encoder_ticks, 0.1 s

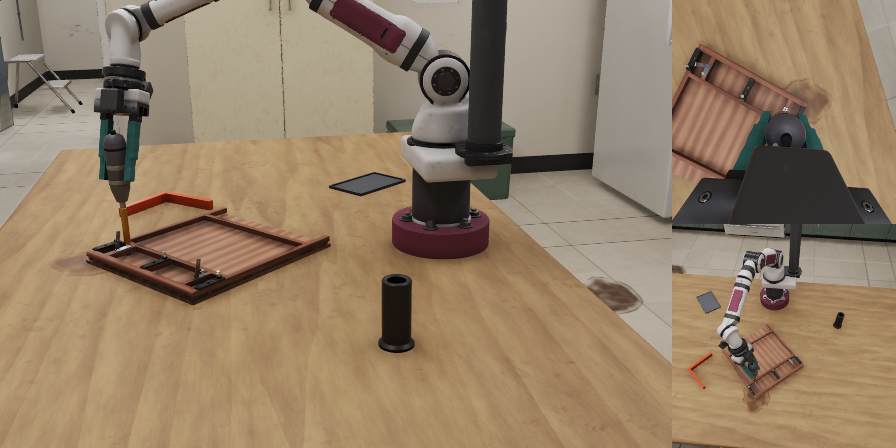R joints 11 50 61 -1 77 -105, 546 -23 913, 14 30 -94, 91 -42 0, 35. Camera 360 1285 1254, -13 -94 -33, -99 14 -2
2169,2621,2745,2039,2922,849,35

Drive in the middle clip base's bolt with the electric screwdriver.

2170,2623,2747,2047,2920,846,1
